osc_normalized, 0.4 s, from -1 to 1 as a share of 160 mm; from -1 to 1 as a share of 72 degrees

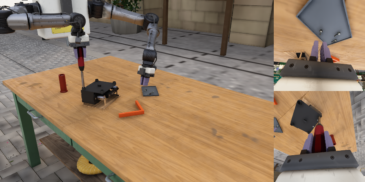R 450 -80 1048, -1 -1 -100, -22 -98 1, 30. L 499 291 819, 5 -26 -96, 98 21 0, 11. Base. Camera 1633 -539 1363, -76 52 -39, 57 82 -2

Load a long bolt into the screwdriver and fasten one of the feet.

[0.001, 0.000, -0.014, 0.000, 0.000, 0.000, 0.99, 0.000, 0.000, 0.000, 0.000, 0.000, 0.000, 0.77, 0.000, 0.000, 0.000]
